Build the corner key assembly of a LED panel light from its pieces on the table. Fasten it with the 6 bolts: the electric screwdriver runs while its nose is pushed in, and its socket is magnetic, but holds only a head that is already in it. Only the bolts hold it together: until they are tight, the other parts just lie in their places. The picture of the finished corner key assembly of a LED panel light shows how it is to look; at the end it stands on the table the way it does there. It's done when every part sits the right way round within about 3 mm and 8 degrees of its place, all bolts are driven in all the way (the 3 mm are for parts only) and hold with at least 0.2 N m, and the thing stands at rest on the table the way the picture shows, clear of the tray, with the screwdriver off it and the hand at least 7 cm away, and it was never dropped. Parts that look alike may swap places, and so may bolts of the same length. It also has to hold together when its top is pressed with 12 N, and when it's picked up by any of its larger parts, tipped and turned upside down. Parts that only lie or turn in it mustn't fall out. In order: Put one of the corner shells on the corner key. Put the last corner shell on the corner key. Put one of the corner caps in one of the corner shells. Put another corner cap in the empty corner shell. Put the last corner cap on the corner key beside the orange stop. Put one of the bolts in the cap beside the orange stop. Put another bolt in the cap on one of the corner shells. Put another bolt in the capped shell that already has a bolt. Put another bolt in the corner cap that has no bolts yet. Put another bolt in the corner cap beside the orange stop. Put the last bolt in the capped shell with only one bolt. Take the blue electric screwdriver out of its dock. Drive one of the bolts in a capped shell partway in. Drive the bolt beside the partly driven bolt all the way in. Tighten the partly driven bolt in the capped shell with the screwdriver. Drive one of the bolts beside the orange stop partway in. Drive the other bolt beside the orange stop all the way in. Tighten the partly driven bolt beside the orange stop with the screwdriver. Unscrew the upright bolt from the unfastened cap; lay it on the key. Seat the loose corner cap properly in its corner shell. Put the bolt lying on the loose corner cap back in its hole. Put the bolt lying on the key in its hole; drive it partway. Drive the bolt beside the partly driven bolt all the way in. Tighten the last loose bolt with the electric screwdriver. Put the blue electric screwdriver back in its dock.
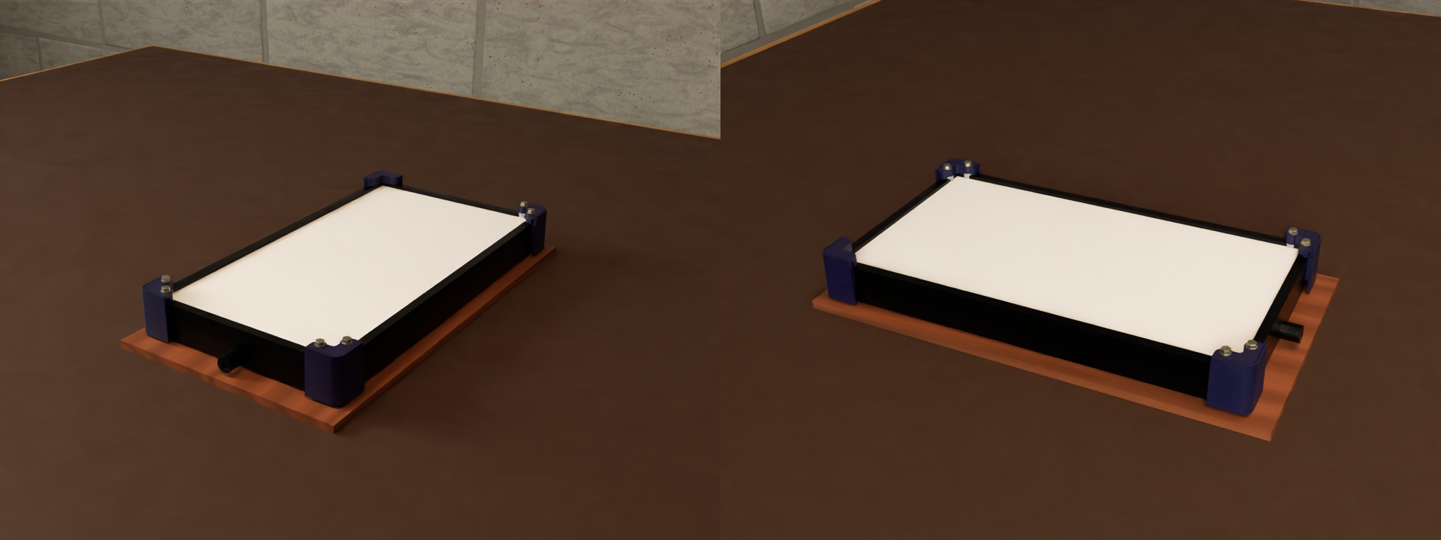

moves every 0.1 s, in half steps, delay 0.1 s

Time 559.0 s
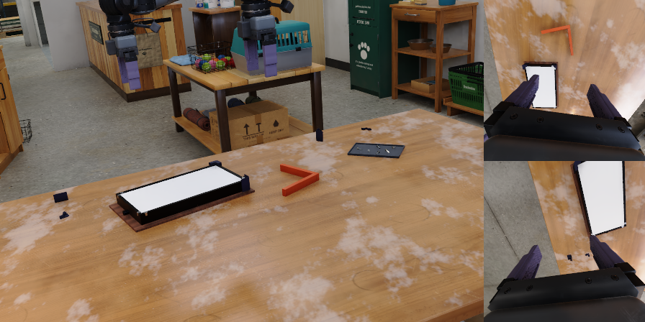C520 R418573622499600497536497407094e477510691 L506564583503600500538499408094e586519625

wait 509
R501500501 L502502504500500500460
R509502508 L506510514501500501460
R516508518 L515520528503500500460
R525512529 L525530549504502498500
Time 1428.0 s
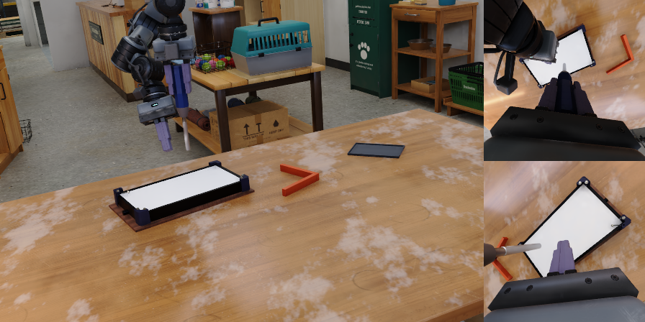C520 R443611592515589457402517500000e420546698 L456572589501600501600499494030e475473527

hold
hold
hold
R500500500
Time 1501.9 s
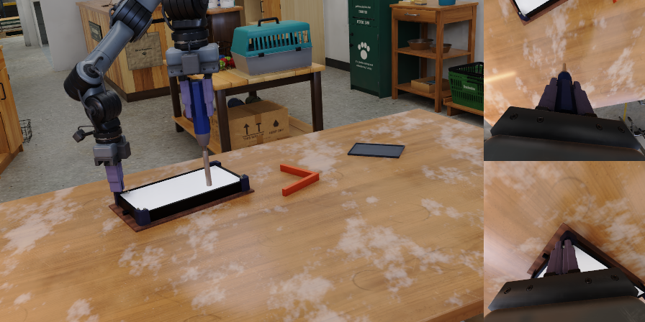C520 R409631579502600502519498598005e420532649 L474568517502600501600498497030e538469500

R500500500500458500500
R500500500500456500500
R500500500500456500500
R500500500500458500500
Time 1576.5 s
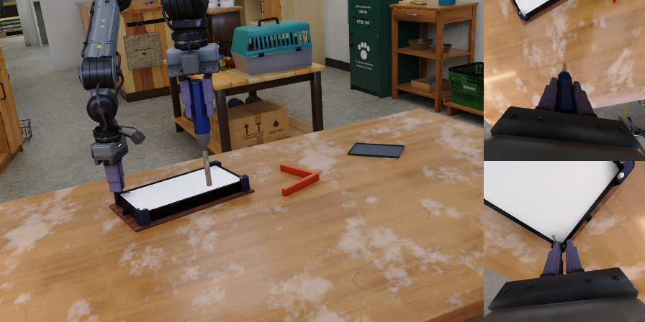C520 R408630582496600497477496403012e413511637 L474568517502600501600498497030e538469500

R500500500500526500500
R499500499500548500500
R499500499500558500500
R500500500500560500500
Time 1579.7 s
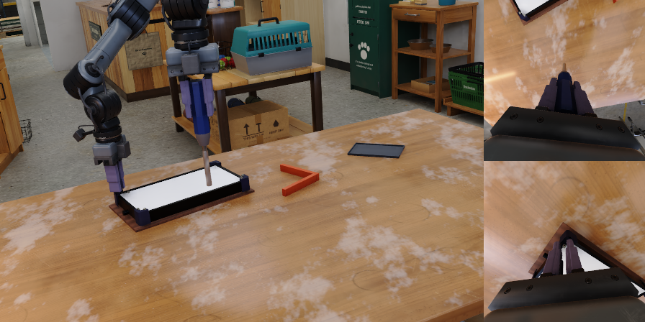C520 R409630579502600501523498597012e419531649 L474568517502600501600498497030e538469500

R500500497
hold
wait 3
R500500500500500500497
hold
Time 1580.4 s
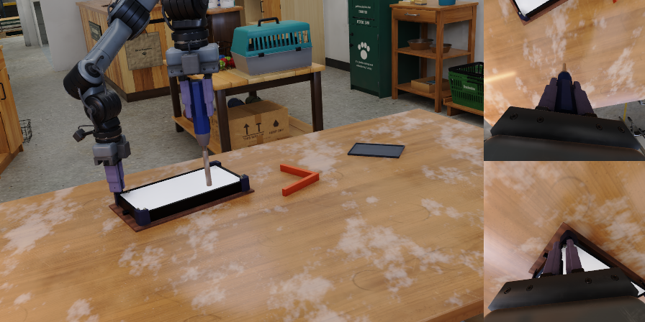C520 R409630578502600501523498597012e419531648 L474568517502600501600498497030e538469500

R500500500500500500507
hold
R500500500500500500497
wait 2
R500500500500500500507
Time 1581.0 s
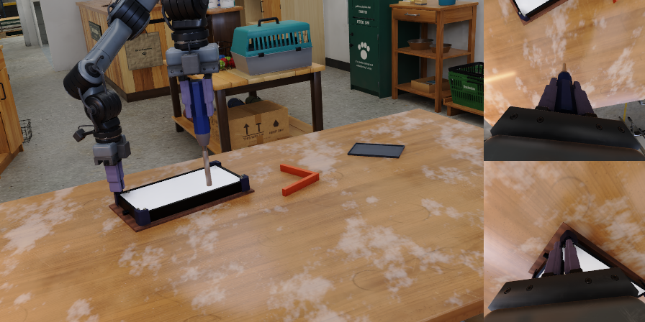C520 R409630578502600501523498597009e419531648 L474568517502600501600498497030e538469500

hold
R499500499500500500497
hold
hold
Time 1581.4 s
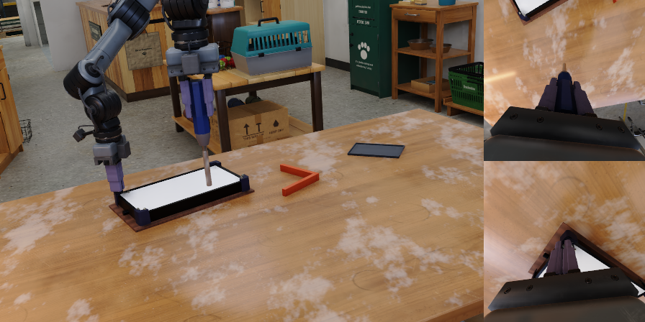C520 R409630578502600501523498597006e419531648 L474568517502600501600498497030e538469500

R500500500500500500497
hold
hold
hold
R500500500500500500507
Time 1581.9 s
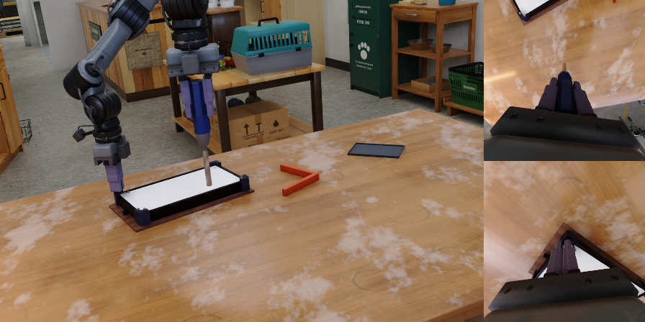C520 R409630578502600501523498597005e419531648 L474568517502600501600498497030e538469500

hold
hold
hold
hold
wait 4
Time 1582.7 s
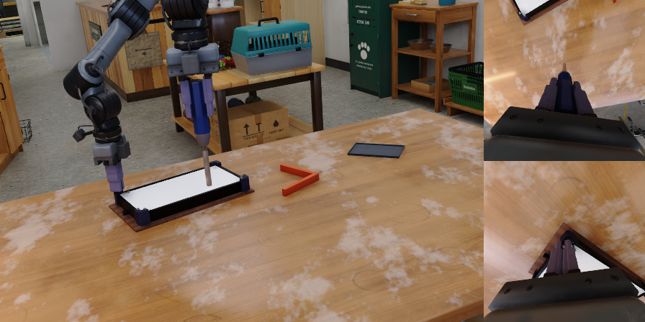C520 R409630578502600501523498597005e419531648 L474568517502600501600498497030e538469500

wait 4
R500500500500498500500
R500500500500488500500
R500500500500476500500
R501500499500470500500
R501500499500470500500
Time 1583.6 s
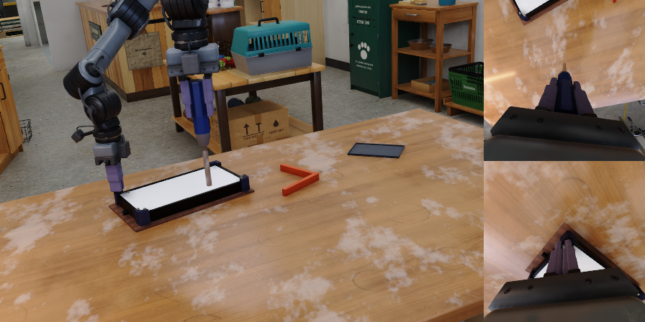C520 R409630579502600502511498599005e419530648 L474568517502600501600498497030e538469500

R501500499500470500500
R500500500500470500500
R500500500500470500500
R500500500500470500500
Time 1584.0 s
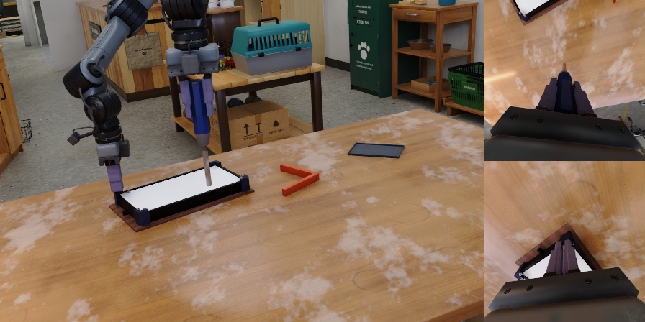C520 R409630579502600502490498600005e418529647 L474568517502600501600498497030e538469500

R501500499500470500500
R501500499500470500500
R501500499500470500500
R500500500500470500500
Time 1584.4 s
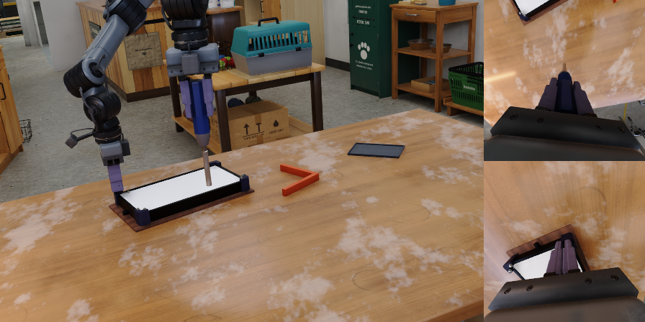C520 R410630579501600503465498594005e417527646 L474568517502600501600498497030e538469500

R501500499500470500500
R501500499500470500500
R501500499500470500500
R501500499500470500500
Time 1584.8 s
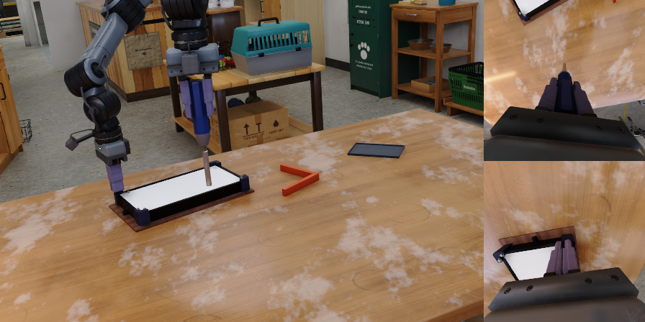C520 R410630579500600503444497583005e417526645 L474568517502600501600498497030e538469500

R501500499500472500500
R501500499499474501500
R501500499500482500500
hold
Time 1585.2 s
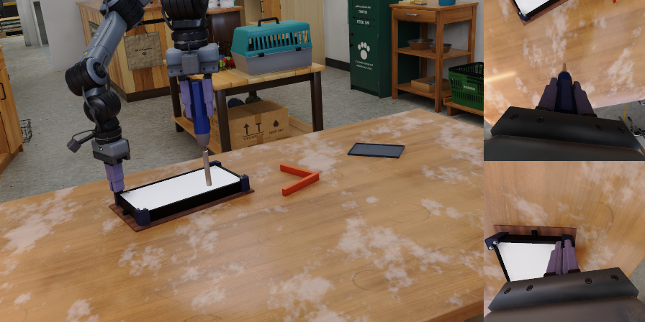C520 R410630580499600503428497569005e416525645 L474568517502600501600498497030e538469500

hold
hold
R500500497497496500500
R500500497499470501500
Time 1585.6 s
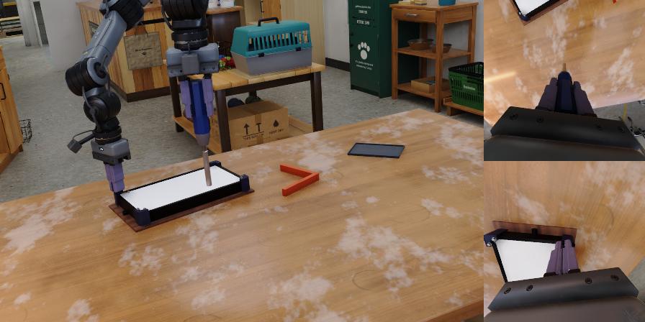C520 R410630580499600504427497568005e416525645 L474568517502600501600498497030e538469500

R500500497500442500500
R500500497500430500500
R501500499499428501500
R501500499499426501500
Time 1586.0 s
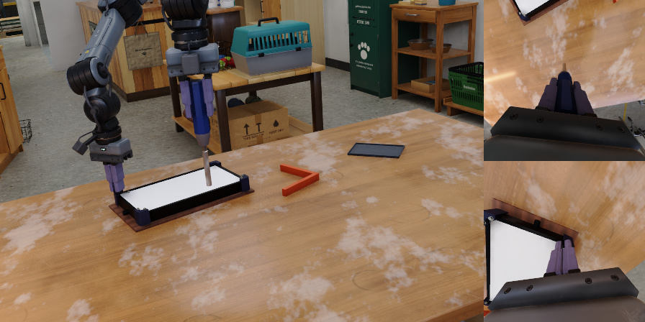C520 R410630580497600503405497531005e415522643 L474568517502600501600498497030e538469500

R500500500500428500500
R501500499500428500500
R501500499500428500500
R501500499500428500500
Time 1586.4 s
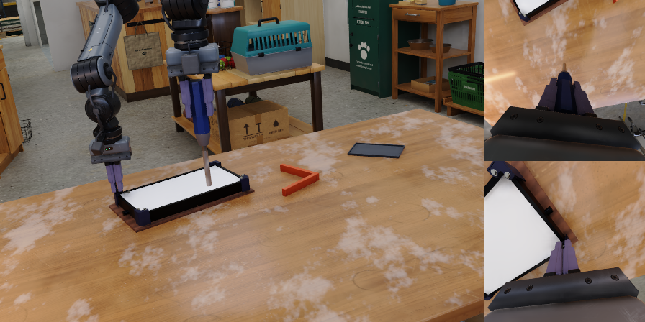C520 R410630581496600501403496476005e414518641 L474568517502600501600498497030e538469500

R501500499500428500500
R501498499500428500500
R501498499500428500500
R501500499500428500500
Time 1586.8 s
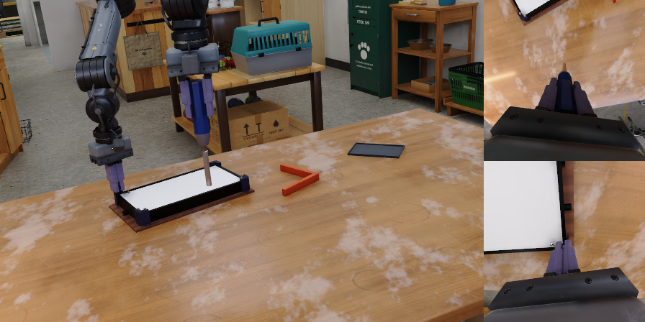C520 R409630581496600499431496428005e414514638 L474568517502600501600498497030e538469500

R501500499500428500500
R503500500500432500500
R503500500500458500500
hold
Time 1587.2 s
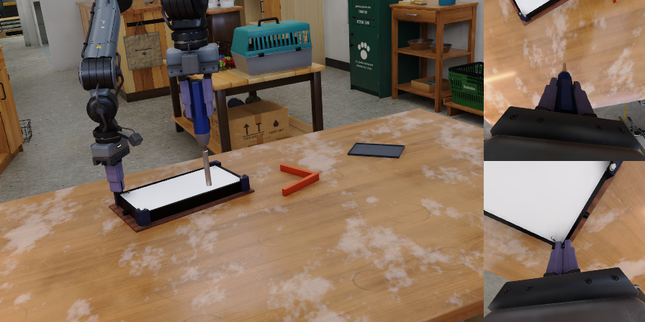C520 R409630581496600497475496403005e414511636 L474568517502600501600498497030e538469500

hold
hold
R501500499500500500514
R501500499500500500507
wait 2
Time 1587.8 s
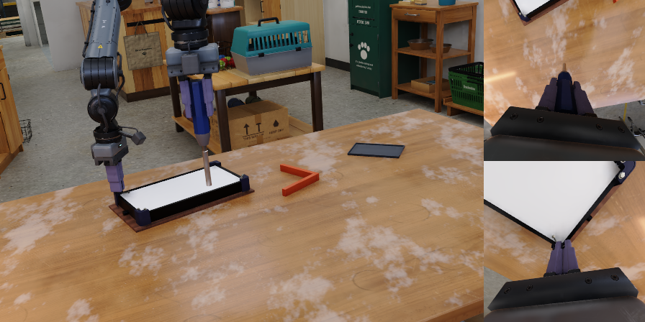C520 R409630581496600497477496403005e414510636 L474568517502600501600498497030e538469500

R500500500
hold
hold
hold
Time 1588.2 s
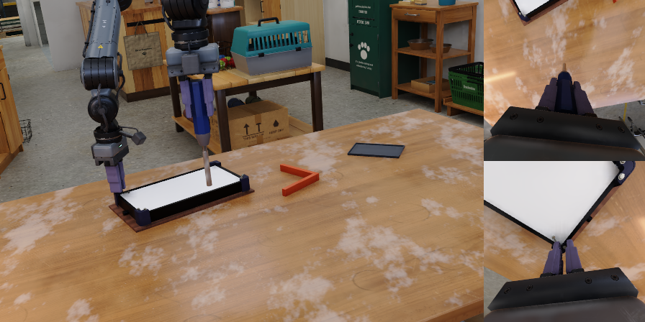C520 R409630581496600497477496403012e414511636 L474568517502600501600498497030e538469500

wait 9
R500500500500504500500
R500500500500526500500
R500500500500550500500
R500500500500558500500
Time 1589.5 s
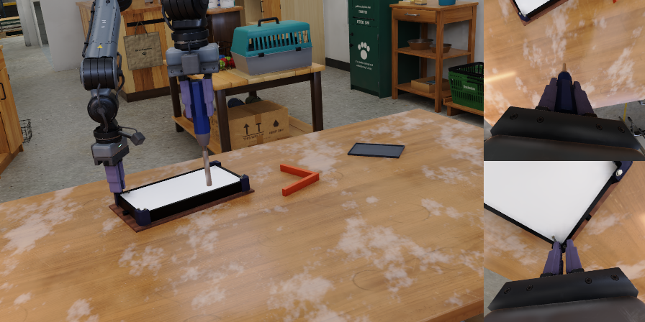C520 R409630582496600498464496407012e414512637 L474568517502600501600498497030e538469500

R499500501500560500500
R499500499499560499500
R500500500499560499500
R500500500500560500500
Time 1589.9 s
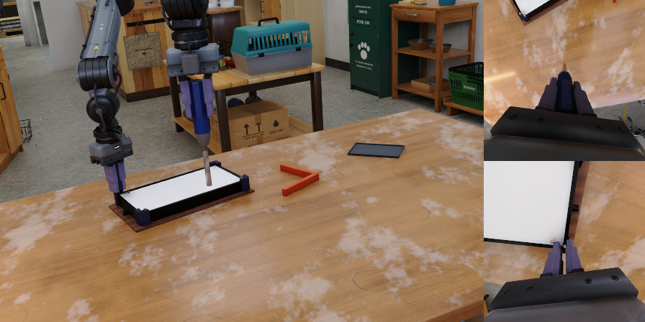C520 R409630581496600499426496433012e414515639 L474568517502600501600498497030e538469500

R500500500501560499500
R500500500500560500500
R499500501500560500500
R500500500500560500500
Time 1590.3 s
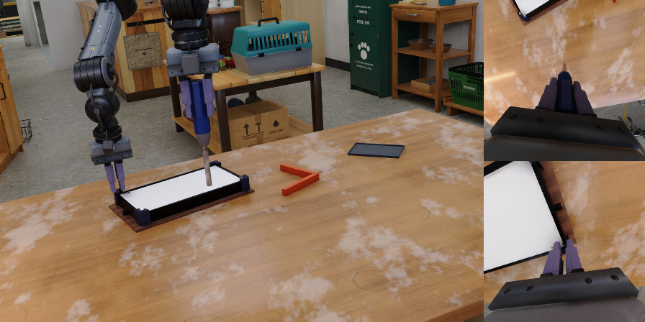C520 R410630581496600501404496473012e414518641 L474568517502600501600498497030e538469500

R499500499500560500500
R501500499500560500500
R500500500500560500500
R499500499500560500500
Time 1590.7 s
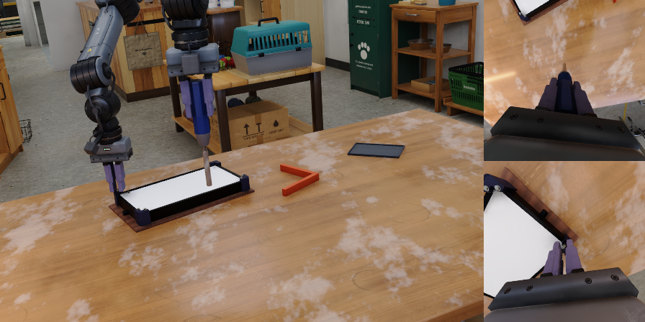C520 R411630581497600502402497519012e415521643 L474568517502600501600498497030e538469500

R499500499500560500500
R501500499500560500500
R500502500500560497500
R499500499499560499500
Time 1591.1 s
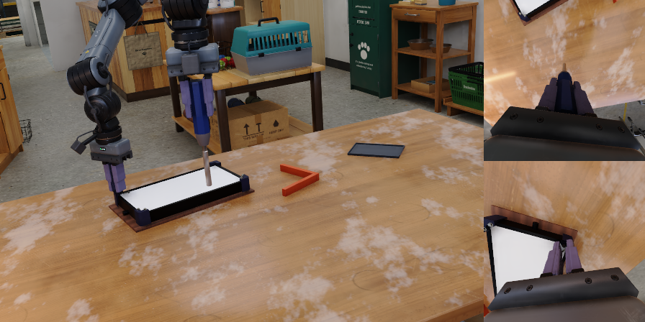C520 R411630580499600503421497562012e416524644 L474568517502600501600498497030e538469500

R500500500500560500500
R501500499500558500500
R501500499500560500500
R500500497500560500500
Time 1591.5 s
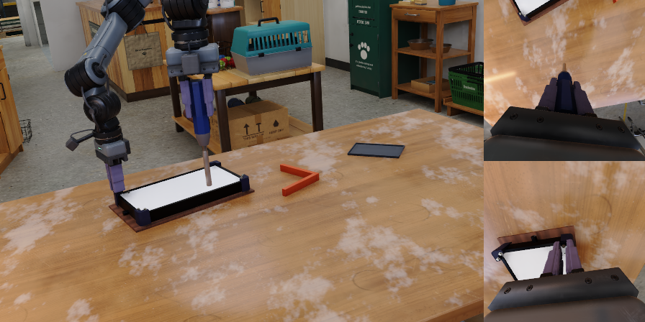C520 R410631579501600503457498590012e417527646 L474568517502600501600498497030e538469500

R499500499500560500500
R500500500501560499500
R500500500500560500500
R500500500500556500500
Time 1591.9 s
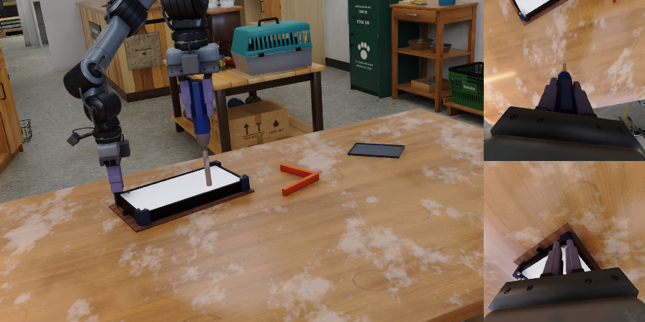C520 R409630578502600502502498600012e419530647 L474568517502600501600498497030e538469500

R500500500500534500500
hold
hold
hold
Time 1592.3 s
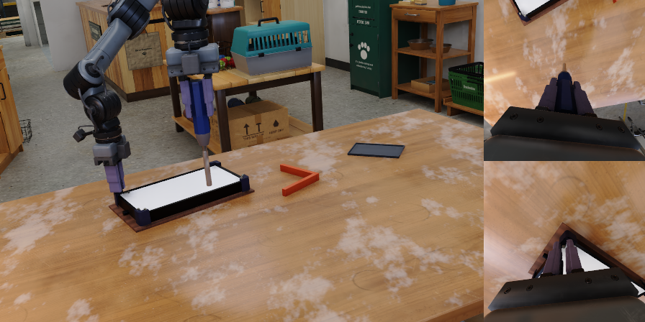C520 R409630578503600501523498597012e419531648 L474568517502600501600498497030e538469500

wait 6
R500500500500500500497
hold
R500500500500500500507
hold
hold
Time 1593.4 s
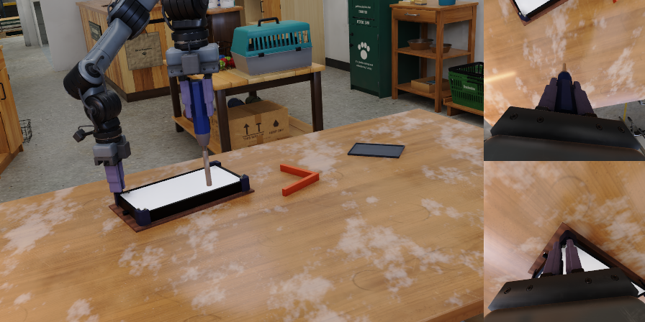C520 R409630578503600501523498597008e419531648 L474568517502600501600498497030e538469500

R500500500500500500497
R500500500500500500497
hold
hold
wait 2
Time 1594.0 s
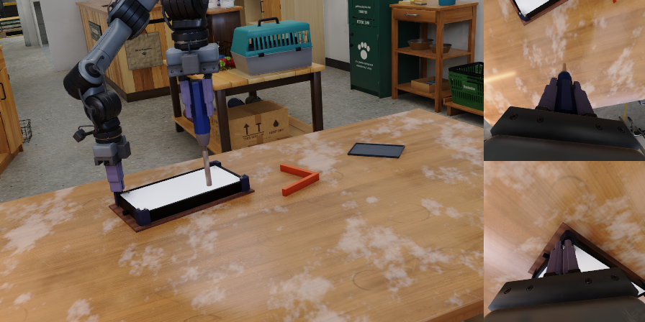C520 R409630578503600501523498597005e419531648 L474568517502600501600498497030e538469500

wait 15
R500500500500496500500
R500500500500468500500
R500500500500438500500
R500500500500424500500
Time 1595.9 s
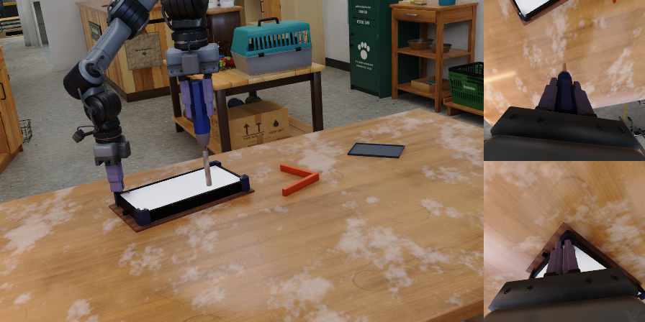C520 R409630578502600502506498600005e418529647 L474568517502600501600498497030e538469500

R500500500500422500500
R500500500500422500500
R500500500499422501500
R499500499499422501500
